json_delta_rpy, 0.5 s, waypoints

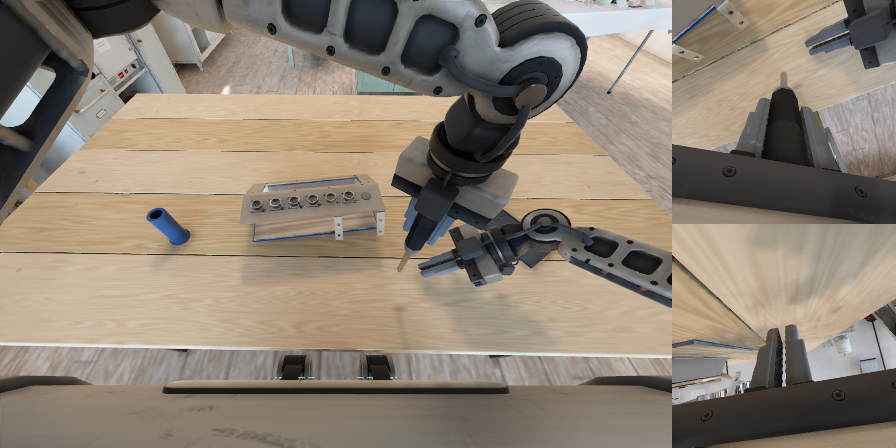R 311 -193 38, -7 78 -63, -100 -10 -1, 5. L 297 -126 215, 0 0 -100, -61 -79 0, 28. Base. Head 0 55. Camera 112 0 492, 57 0 -82, 0 -100 0

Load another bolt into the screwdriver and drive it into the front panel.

{"right": {"position": {"x": 66.4, "y": -102.7, "z": 11.3}, "rotation": {"roll": -21.2, "pitch": -7.6, "yaw": 9.5}, "grip": 0.07}, "left": {"position": {"x": 19.5, "y": 15.3, "z": 66.5}, "rotation": {"roll": 0.0, "pitch": 0.0, "yaw": 15.7}, "grip": 0.00}}
